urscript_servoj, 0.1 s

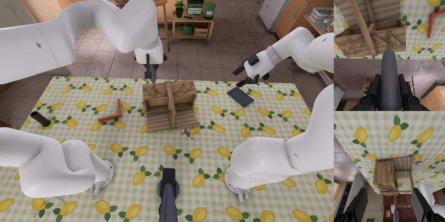R joints -5 -4 -12 121 33 77 61, 480 -326 254, 0 57 -82, -100 -1 0, 75. L joints 57 -19 -15 119 -20 67 -131, 435 90 359, 33 1 -94, -3 100 0, 31. Camera -89 3 796, 55 2 -83, 4 -100 0
servoj([-0.0798, -0.0771, -0.2085, 2.1205, 0.5846, 1.3373, 1.0723]) # right
rq_move(41) # right
servoj([0.9900, -0.3331, -0.2668, 2.0759, -0.3446, 1.1615, -2.2851]) # left
rq_move(165) # left

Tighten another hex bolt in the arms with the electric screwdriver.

servoj([0.9890, -0.3275, -0.2650, 2.0858, -0.3489, 1.1560, -2.2808]) # left
rq_move(252) # left
